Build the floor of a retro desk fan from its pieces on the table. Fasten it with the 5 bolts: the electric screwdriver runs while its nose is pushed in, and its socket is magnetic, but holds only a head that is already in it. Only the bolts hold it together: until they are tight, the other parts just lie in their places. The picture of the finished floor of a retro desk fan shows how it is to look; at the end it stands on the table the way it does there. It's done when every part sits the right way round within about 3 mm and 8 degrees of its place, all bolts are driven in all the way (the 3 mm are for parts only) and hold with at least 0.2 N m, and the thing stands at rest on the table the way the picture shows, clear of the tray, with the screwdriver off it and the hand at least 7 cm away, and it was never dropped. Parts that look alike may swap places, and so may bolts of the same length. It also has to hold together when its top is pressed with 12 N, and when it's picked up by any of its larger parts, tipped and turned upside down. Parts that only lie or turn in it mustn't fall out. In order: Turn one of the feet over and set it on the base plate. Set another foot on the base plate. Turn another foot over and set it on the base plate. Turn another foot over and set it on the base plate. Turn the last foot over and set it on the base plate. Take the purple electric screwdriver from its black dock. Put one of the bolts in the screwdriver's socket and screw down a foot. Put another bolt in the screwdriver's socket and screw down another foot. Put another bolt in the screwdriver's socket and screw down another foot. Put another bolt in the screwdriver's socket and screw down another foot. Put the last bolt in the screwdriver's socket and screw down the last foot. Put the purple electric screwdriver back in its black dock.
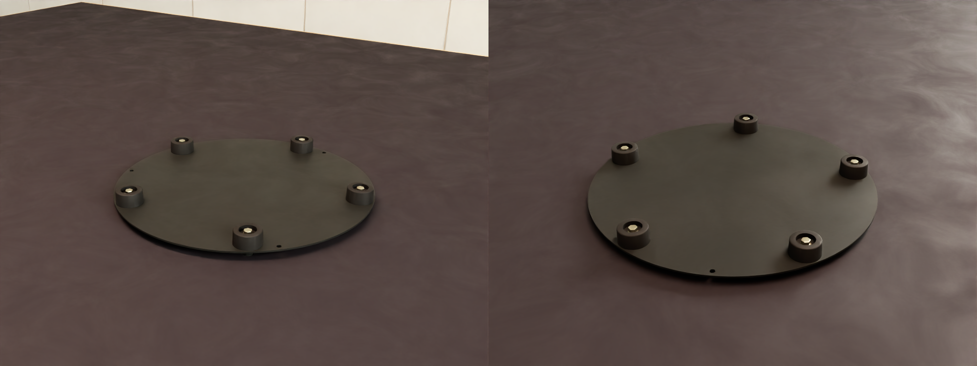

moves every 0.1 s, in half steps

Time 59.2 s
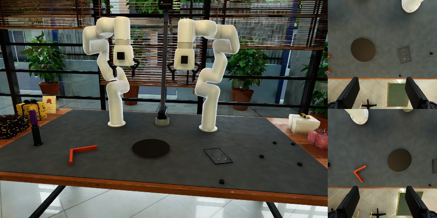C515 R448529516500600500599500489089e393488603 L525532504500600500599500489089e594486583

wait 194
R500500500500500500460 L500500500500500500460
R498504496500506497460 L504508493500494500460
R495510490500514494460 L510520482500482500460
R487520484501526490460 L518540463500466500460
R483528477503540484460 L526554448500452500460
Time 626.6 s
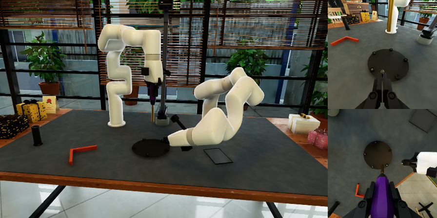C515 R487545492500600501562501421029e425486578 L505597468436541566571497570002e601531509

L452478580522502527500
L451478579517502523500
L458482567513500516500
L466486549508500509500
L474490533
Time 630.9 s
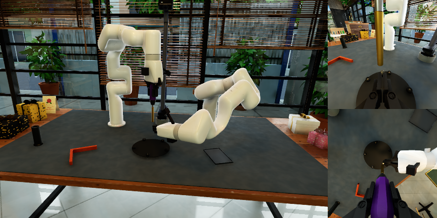C515 R487545492500600501562501421029e425486578 L490591490432519571572500569002e605532509

R504504498
R508510499
R507512501
R506508500
R501508498
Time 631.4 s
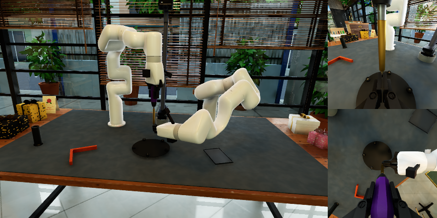C515 R488548492500600501562501421029e426486578 L490591490432519571572500569002e605532509

R500510500500502500500
R500504500500514500500
R498500499500530500500
R498500499500538500500
R498500499500538500500 L500498500
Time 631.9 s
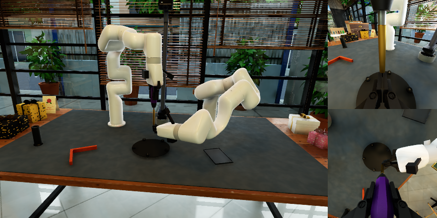C515 R488549492500600502543501410029e426486577 L490590490432519571572500569002e605532509

R500498500500540500500
R500498500499540502500
R500498500499538502500
R500498500500538500500
R498498499500538500500
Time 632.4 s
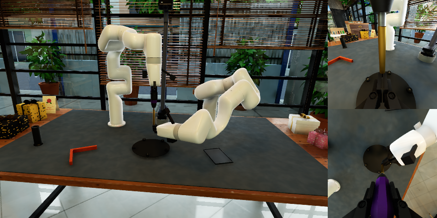C515 R488549492501600501506501400029e426486578 L490590490432519571572500569002e605532509

R500498500499538502500
R500498500499538502500
R499498502500538500500
R498498499500538500500
R500498500499538502500
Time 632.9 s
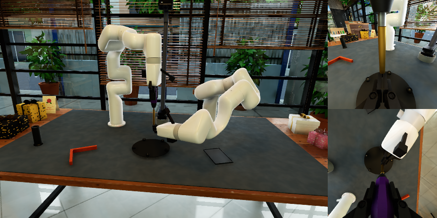C515 R488549492501600501471501404029e425486578 L490590490432519571572500569002e605532509

R500498500500540500500
R500498500500536500500
R500498500500514500500
R500498500499488502500
R500498500499474502500
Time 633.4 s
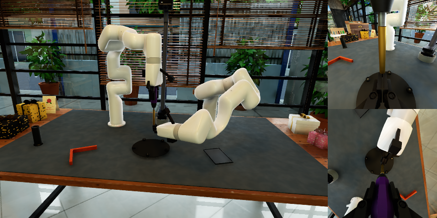C515 R488549492501600500457501410029e425486578 L490590490432519571572500569002e605532509

R500498500500472500500
R498498499500482500500
hold
hold
hold
hold
hold
R500498500
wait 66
L500500500500500500514
L500500500500500500506
hold
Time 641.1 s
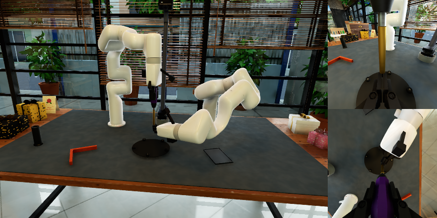C515 R488549492501600501469501405029e425486578 L490590490432519571572500569002e605532509

hold
hold
hold
hold
hold
L503500497
